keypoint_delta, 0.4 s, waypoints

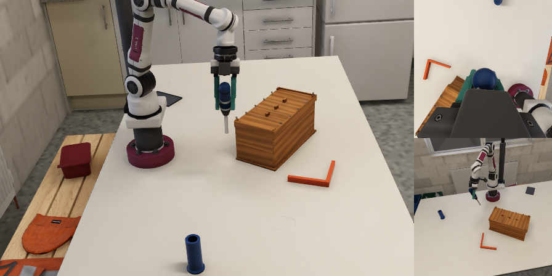R 2 675 1381, -7 98 -19, -99 -5 9, 33. Camera 975, -4 49 87, 100 8 0

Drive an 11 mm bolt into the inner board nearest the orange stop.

R539496602461495478485492494
